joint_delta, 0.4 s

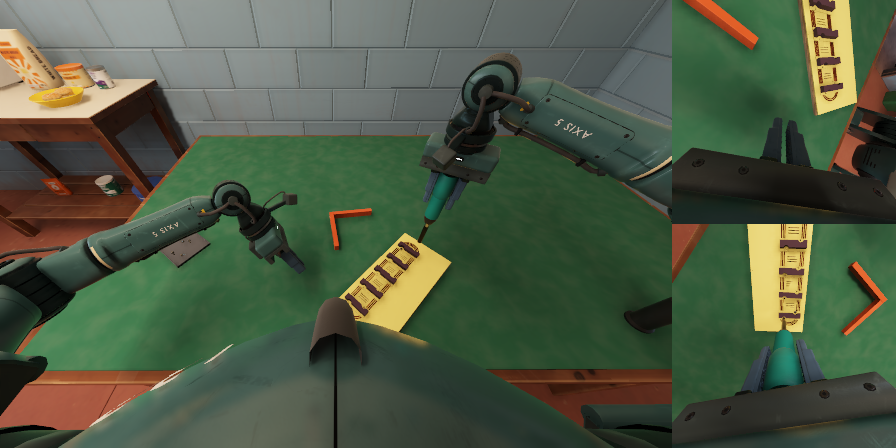R joints 84 47 -73 104 -91 103 -94, 455 -212 203, 0 0 -100, 50 87 0, 35. L joints 52 44 -65 107 -89 75 -12, 385 86 60, -19 -52 -83, -86 -32 39, 8. Torso joints 343. Base. Head 0 48. Camera 108 0 509, 67 0 -74, 0 -100 0

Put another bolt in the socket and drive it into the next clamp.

R501499500500500501500466 L529566506445504558615501 B500500500 E499500
